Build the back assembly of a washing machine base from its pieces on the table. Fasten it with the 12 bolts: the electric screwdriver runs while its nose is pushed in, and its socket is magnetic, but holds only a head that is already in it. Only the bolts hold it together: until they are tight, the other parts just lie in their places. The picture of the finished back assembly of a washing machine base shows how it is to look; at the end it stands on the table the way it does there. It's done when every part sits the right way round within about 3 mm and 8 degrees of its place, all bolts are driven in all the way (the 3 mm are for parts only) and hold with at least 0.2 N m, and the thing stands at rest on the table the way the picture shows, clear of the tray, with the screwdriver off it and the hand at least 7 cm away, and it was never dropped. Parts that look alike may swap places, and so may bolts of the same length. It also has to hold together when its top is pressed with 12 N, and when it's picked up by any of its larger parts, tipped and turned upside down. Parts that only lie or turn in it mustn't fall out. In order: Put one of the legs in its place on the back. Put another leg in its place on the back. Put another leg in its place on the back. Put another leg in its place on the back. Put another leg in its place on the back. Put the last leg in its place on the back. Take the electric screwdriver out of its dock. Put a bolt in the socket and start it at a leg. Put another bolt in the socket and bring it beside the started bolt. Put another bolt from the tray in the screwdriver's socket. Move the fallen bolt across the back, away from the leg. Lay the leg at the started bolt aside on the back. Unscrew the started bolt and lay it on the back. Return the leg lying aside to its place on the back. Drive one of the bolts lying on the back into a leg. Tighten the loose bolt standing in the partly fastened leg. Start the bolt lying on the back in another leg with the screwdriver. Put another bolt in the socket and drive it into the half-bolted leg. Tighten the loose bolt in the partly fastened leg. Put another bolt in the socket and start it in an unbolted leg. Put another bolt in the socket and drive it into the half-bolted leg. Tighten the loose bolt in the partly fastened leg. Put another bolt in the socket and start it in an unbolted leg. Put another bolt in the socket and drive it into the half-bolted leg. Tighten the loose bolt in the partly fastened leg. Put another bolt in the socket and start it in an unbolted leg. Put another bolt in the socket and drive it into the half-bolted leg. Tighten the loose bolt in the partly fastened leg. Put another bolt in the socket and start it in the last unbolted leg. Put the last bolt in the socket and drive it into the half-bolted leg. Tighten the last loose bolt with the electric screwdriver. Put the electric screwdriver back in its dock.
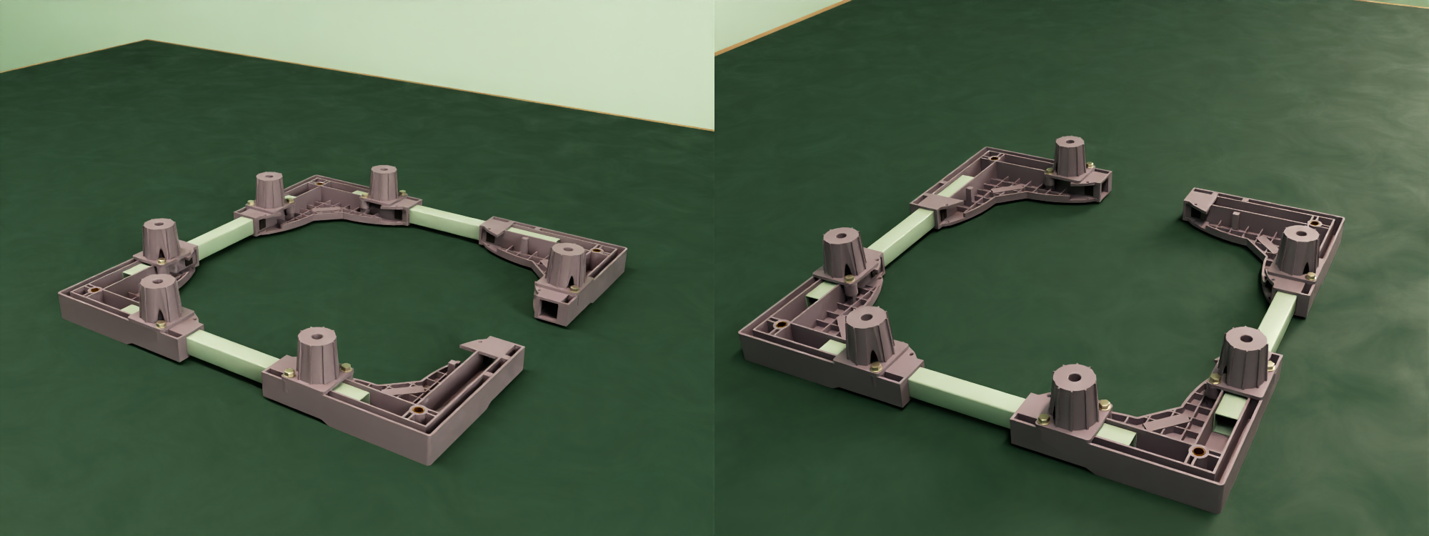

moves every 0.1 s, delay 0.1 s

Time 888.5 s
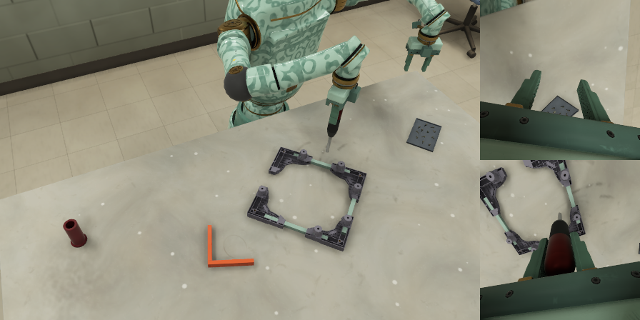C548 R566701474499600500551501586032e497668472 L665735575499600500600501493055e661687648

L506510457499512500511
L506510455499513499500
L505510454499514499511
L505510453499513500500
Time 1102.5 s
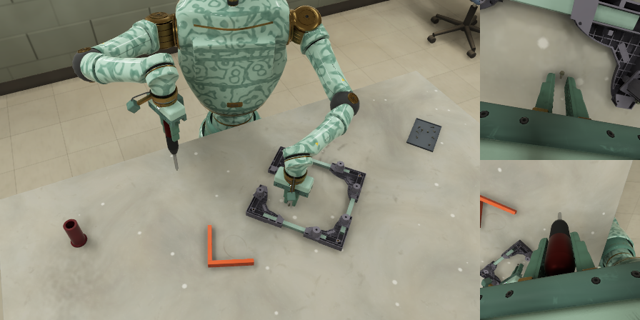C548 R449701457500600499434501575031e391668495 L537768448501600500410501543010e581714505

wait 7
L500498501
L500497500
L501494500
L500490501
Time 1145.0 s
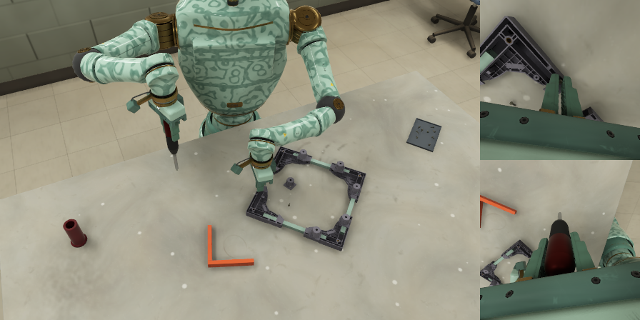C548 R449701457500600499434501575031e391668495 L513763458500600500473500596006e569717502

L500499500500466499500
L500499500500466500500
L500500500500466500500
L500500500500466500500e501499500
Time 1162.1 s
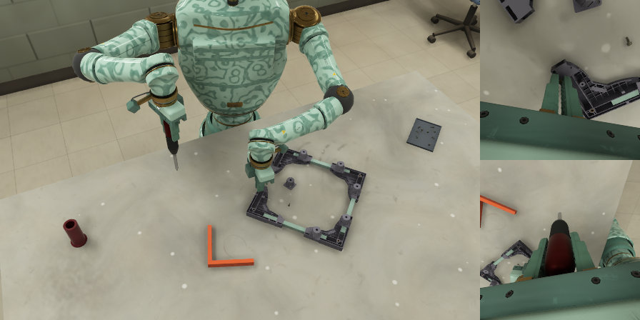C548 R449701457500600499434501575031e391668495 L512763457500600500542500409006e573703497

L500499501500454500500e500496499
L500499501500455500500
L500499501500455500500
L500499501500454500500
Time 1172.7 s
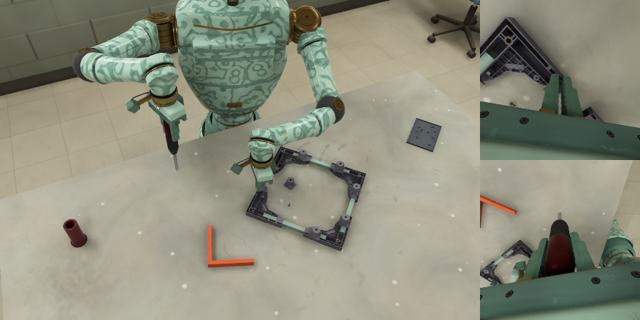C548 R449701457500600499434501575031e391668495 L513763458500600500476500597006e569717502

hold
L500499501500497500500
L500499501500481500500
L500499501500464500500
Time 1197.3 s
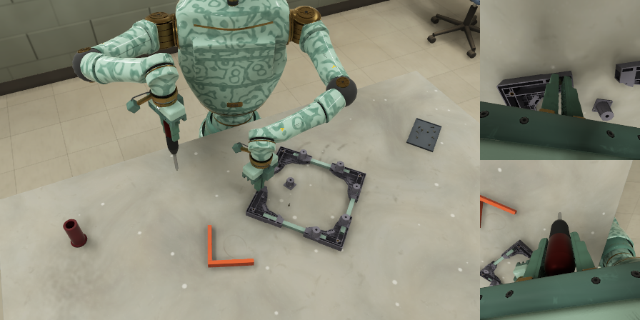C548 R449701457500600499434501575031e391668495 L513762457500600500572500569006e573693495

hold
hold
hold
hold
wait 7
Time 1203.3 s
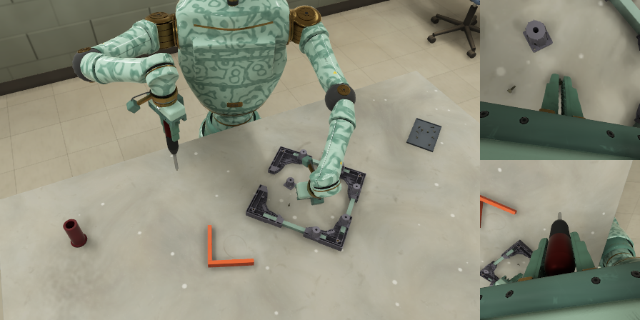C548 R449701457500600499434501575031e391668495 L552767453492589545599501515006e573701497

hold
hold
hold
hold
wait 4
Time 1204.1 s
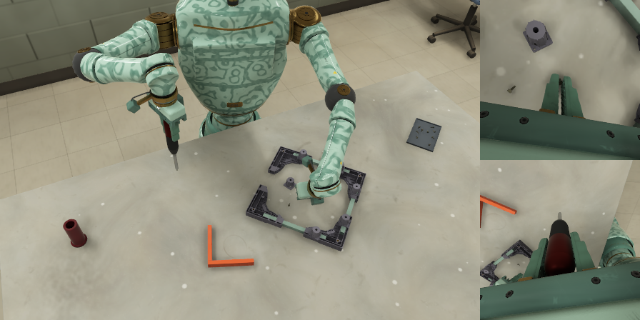C548 R449701457500600499434501575031e391668495 L552767453492589545599501515006e573701497

hold
hold
hold
hold
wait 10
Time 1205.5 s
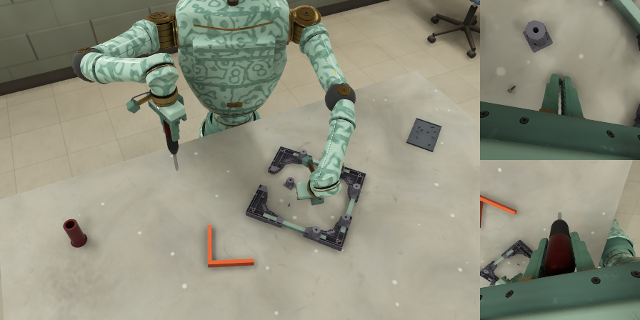C548 R449701457500600499434501575031e391668495 L552767453492589545599501515006e573701497

hold
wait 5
L500499501500500500514
L500499501500500500505
hold
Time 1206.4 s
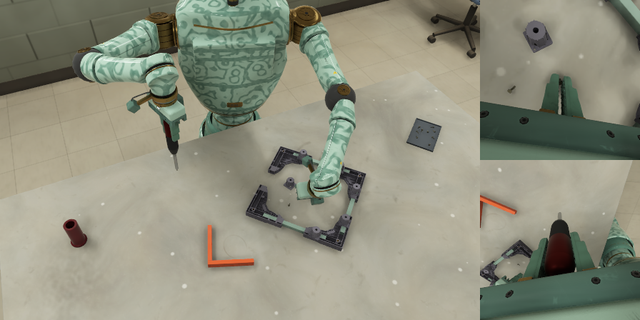C548 R449701457500600499434501575031e391668495 L552767453492589545599501515019e573701497

hold
hold
hold
hold
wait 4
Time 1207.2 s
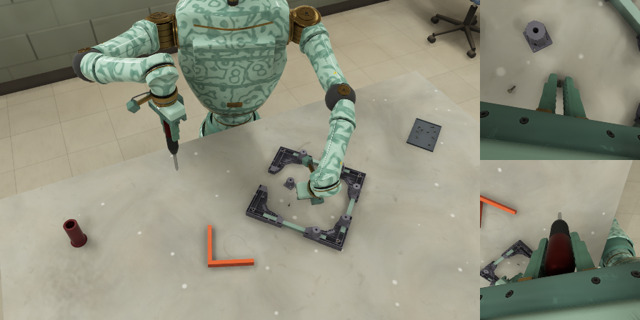C548 R449701457500600499434501575031e391668495 L552767453492589545599501516011e574701497

L500498501
L500495501
L500491501
L501487502
L500483502
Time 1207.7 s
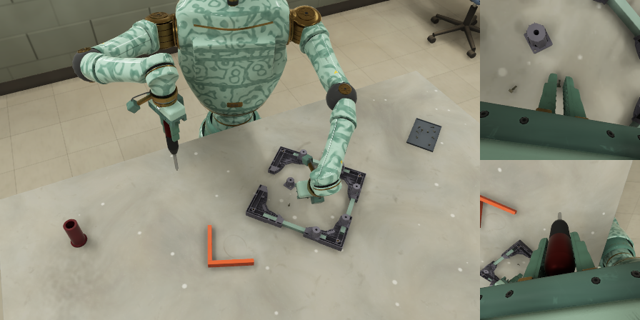C548 R449701457500600499434501575031e391668495 L552766453492589545599501515011e575700497

L499480502499502501506
L496480504496507502500
L493483507492513504512
L489488511488520506500
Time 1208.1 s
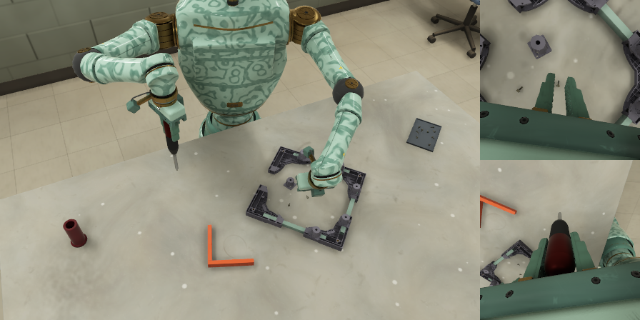C548 R449701457500600500434501575031e391668495 L551758454493590542599502511017e580696498

L486493514484526507513
L484496515483530506500
L484496515483531505510e518513514
L485496514485529503500
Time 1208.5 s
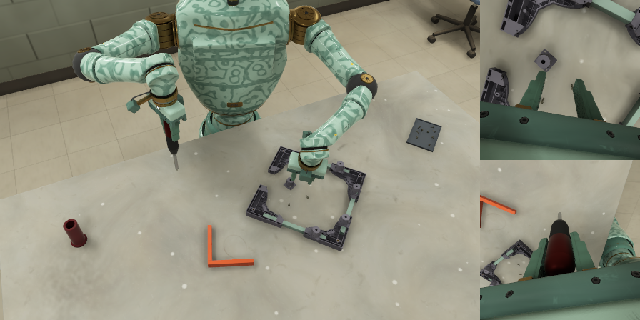C548 R449701457500600500434501575031e391668495 L545754459497597522596509472042e591697504

L487497513487525501504
L490498510490518501500
L494498506494511501500
L497499503498505500500
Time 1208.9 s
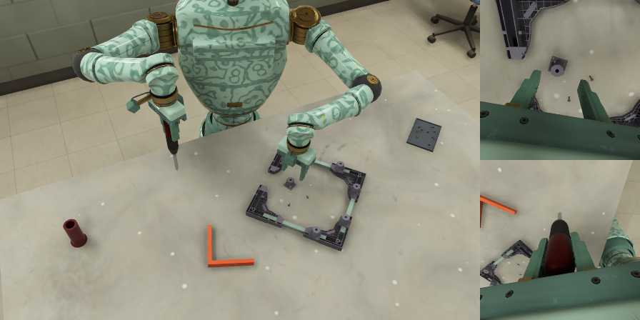C548 R449701457500600499434501575031e391668495 L539753464499600502578502438056e596701509

hold
hold
L501499501500500500500
hold
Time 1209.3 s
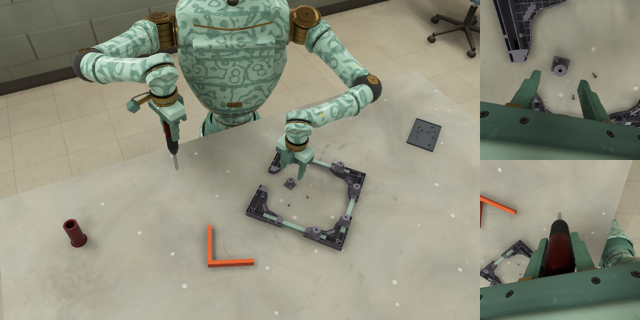C548 R449701457500600499434501575031e391668495 L538753465499600501575501434056e596701509

hold
hold
hold
hold
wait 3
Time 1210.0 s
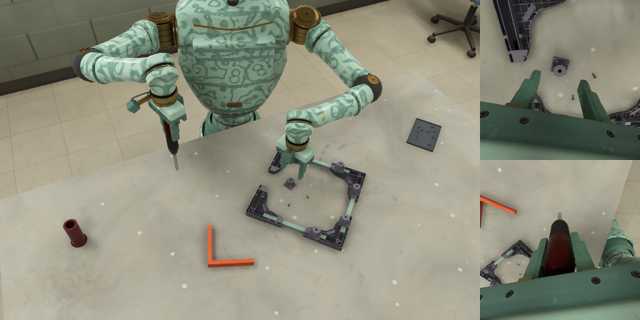C548 R449701457500600499434501575031e391668495 L539753465499600501575501434056e596701509

hold
hold
hold
hold
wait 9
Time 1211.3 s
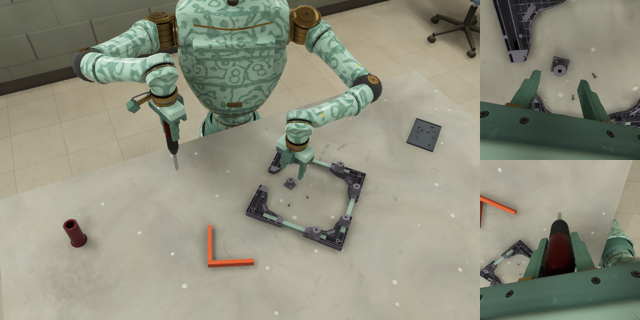C548 R449701457500600499434501575031e391668495 L539753465499600501575501434056e596701509

L500500501500500500503
L499504501
L499508501500499500492
L500512501
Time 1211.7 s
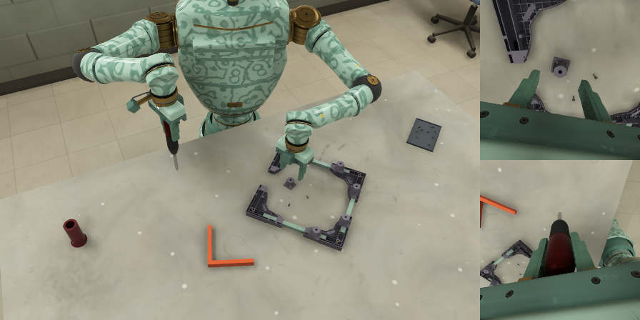C548 R449701457500600499434501575031e391668495 L538754465499600501575501434059e596702509

L500515501
L500516500
L500515500
L499515500
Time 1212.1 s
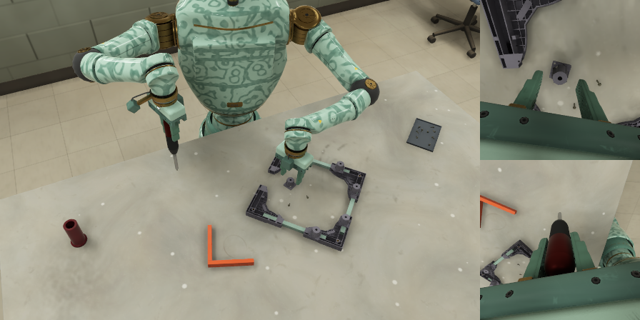C548 R449701457500600499434501575031e391668495 L538761465500600501576501435051e596706510

L499512501
L500509501
L501506501
hold
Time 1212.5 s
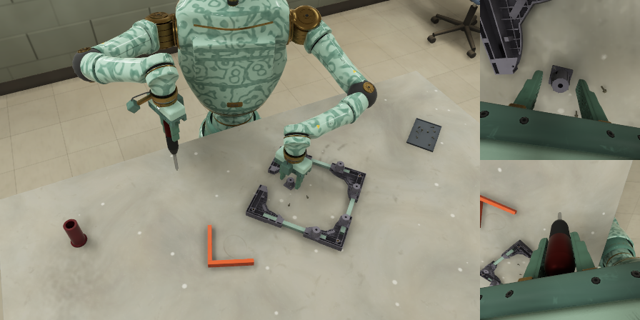C548 R449701457500600499434501575031e391668495 L538766465499600501576501435051e595709511

hold
L500499500499499500460
L500500500499499500460
L500500501500500500460
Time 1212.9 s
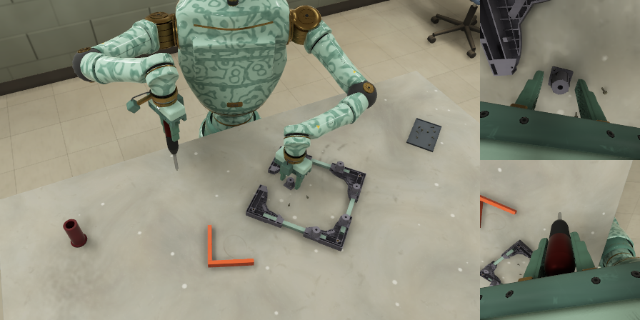C548 R449701457500600499434501575031e391668495 L538766465499600500576501435033e595709511

L500499501500500500490
L500499500500500500490
L500499500500500500490
hold
hold
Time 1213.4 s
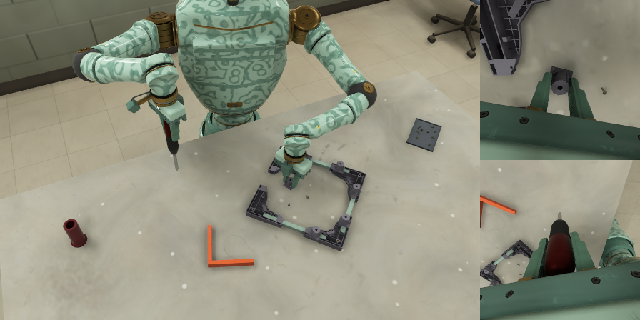C548 R449701457500600499434501575031e391668495 L538766465499600500576501435025e595709511

hold
hold
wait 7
L500497501
L500494501
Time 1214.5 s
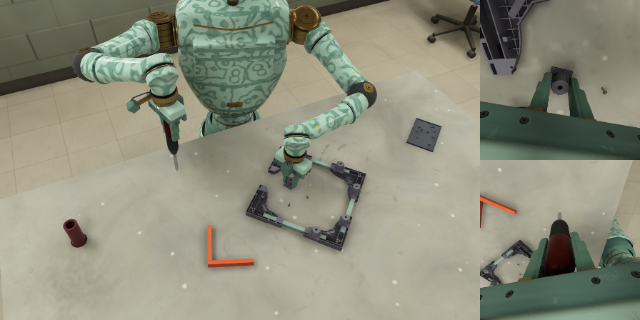C548 R449701457500600499434501575031e391668495 L538766465499600500576501435025e595709511

L500488501
L499482501
L495477499500499500500
L488475495501496500500
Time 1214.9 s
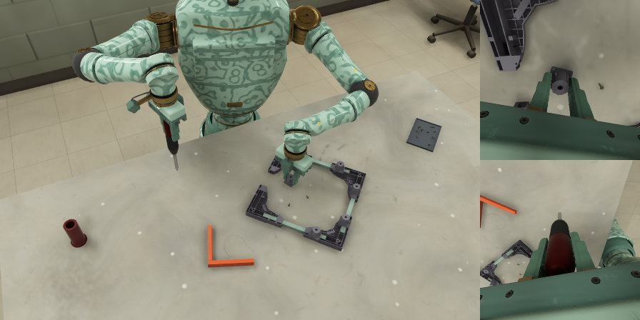C548 R449701457500600499434501575031e391668495 L538762465499600500576500435025e595707510

L480476491501493500500
L471480487500491500500
L466485484499489500500e468492480
L463489482500488500500
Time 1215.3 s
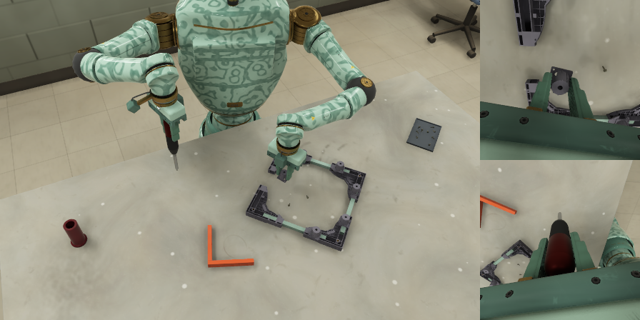C548 R449701457500600499434501575031e391668495 L530752461499600501582501443025e589700503

L466495484500489500500
L474503489499492500500
L484510494499495501500
L493516497499497501500
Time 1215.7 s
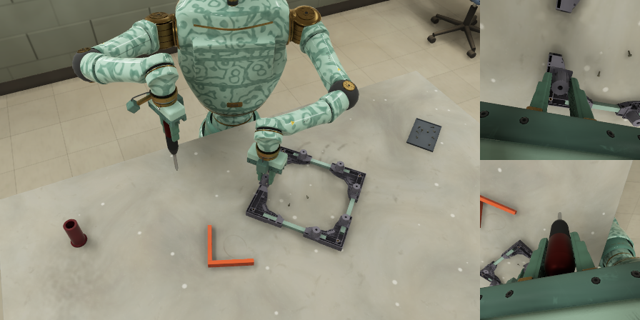C548 R448701457500600499434501575031e391668495 L516750454500600501590501457025e574698496

L498517499
L500514500
L500508501
hold
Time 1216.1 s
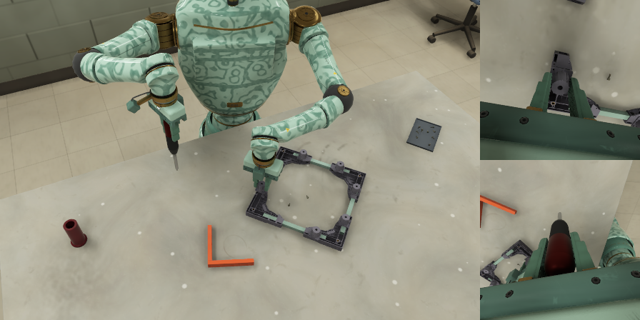C548 R449701457500600499434501575031e391668495 L514757453499600501591501459025e572702497

hold
hold
hold
hold
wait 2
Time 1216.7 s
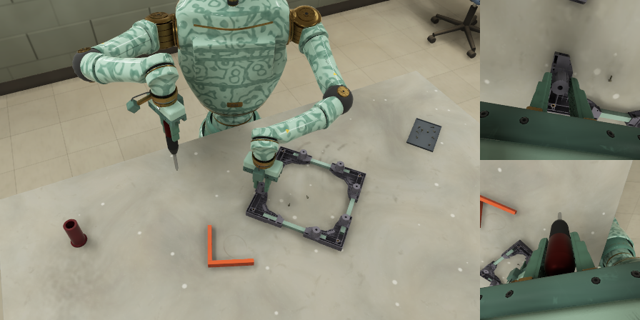C548 R449701457500600499434501575031e391668495 L514758453499600501591501459025e572703497

hold
hold
hold
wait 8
L500501500500499499500
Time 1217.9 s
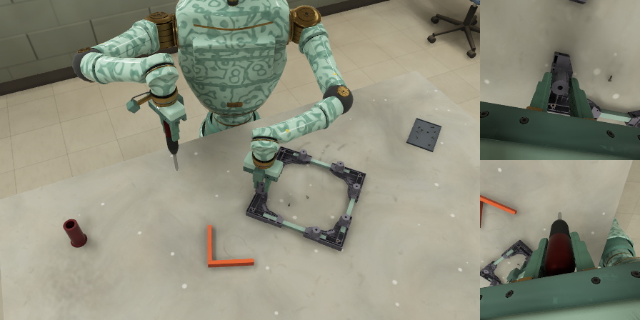C548 R449701457500600499434501575031e391668495 L514758453499600501591501459025e572703497

L499503500499499499500
L499504501498499499500
L500504501499498499500
L501504500499498499500
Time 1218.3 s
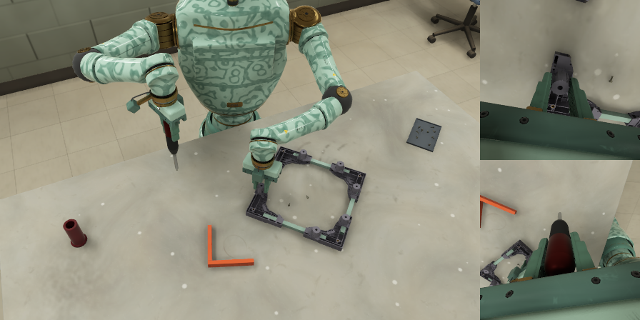C548 R449701457500600499434501575031e391668495 L514759453500600499592499460025e571703497

L500504501
L500504501
L500503501
L500503501
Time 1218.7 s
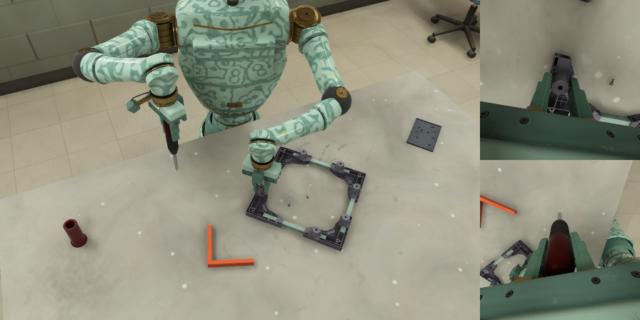C548 R449701457500600499434501575031e391668495 L514761453501600499592498462025e571704497

L500504501
L500499501
hold
hold
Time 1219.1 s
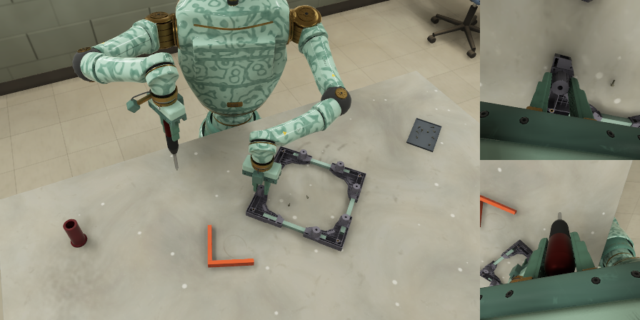C548 R449701457500600499434501575031e391668495 L514762453501600499592498462025e571704497

hold
hold
hold
hold
hold
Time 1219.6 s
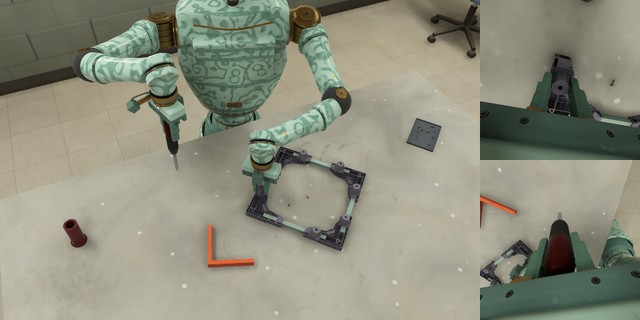C548 R449701457500600499434501575031e391668495 L514762453501600499592498462025e571704497

hold
hold
hold
hold
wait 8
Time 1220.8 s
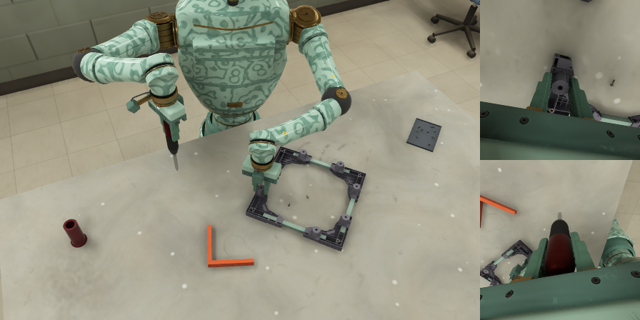C548 R449701457500600499434501575031e391668495 L514761453501600499592498462025e571704497

hold
hold
hold
hold
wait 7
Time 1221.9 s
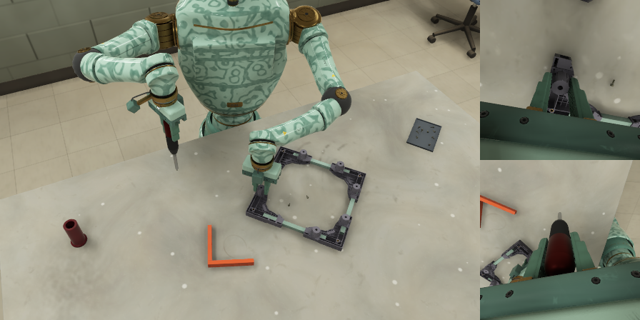C548 R449701457500600499434501575031e391668495 L514761453501600499592498462025e571704497

hold
hold
hold
hold
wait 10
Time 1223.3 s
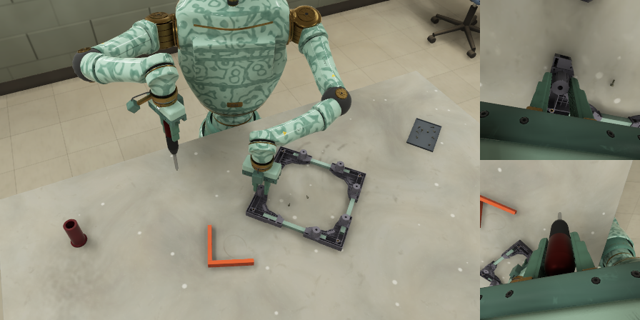C548 R449701457500600499434501575031e391668495 L514761453501600499592498462025e571704497

hold
hold
hold
hold
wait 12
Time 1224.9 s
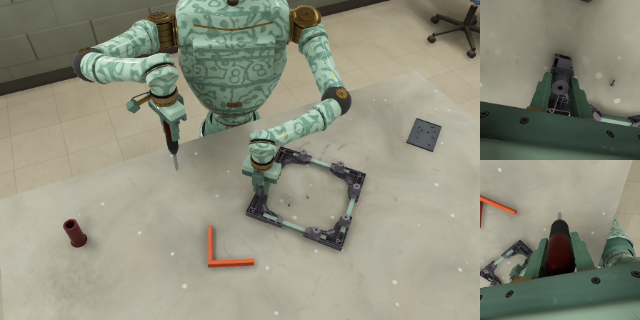C548 R449701457500600499434501575031e391668495 L514761453501600499592498462025e571704497

hold
hold
hold
hold
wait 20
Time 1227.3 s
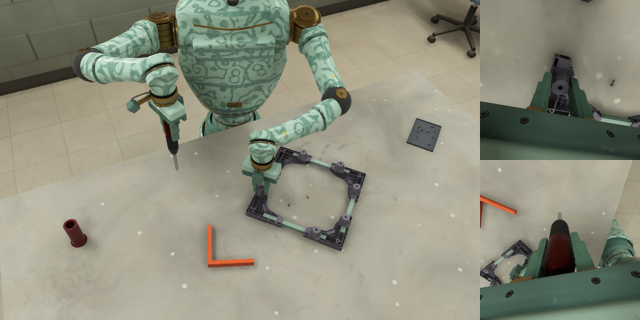C548 R449701457500600499434501575031e391668495 L514761453501600499592498462025e571704497

hold
hold
hold
hold
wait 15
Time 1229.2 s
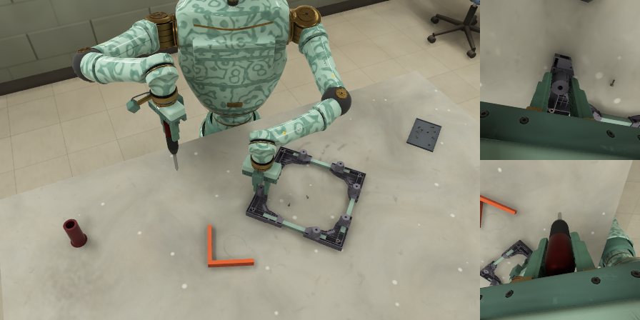C548 R449701457500600499434501575031e391668495 L514761453501600499592498462025e571704497

hold
hold
hold
hold
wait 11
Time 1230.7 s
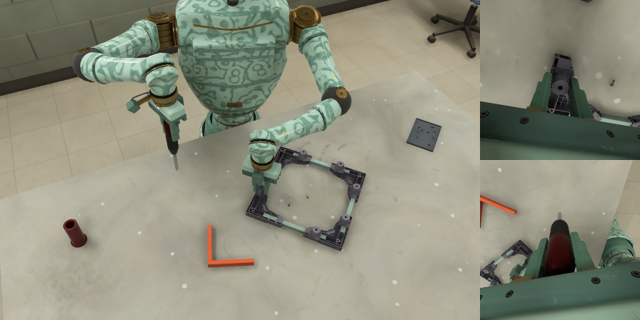C548 R449701457500600499434501575031e391668495 L514761453501600499592498462025e571704497

hold
hold
hold
hold
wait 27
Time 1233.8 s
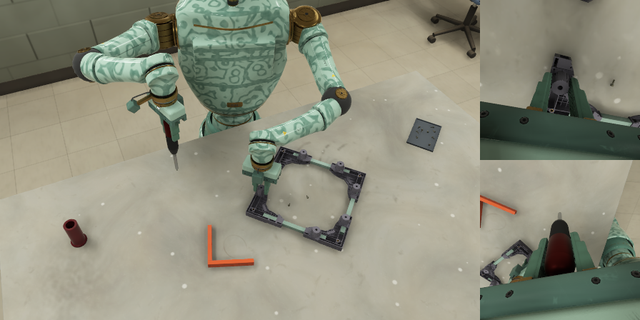C548 R449701457500600499434501575031e391668495 L514761453501600499592498462025e571704497

hold
hold
hold
hold
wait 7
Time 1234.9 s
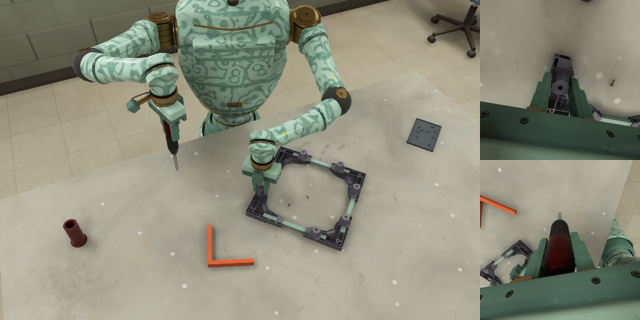C548 R449701457500600499434501575031e391668495 L514761453501600499592498462025e571704497

hold
hold
hold
hold
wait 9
